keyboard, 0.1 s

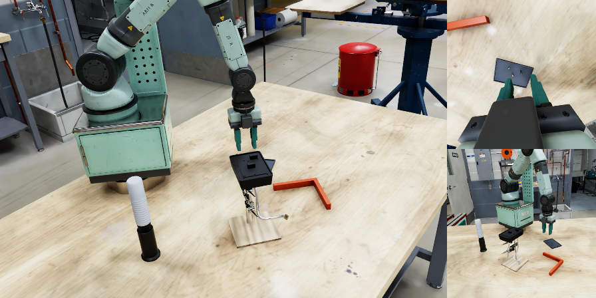R 17 633 1149, 0 100 0, -99 -1 -15, 38. Camera 727, -4 49 87, 100 9 0

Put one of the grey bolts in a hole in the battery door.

> f11 w8 e1
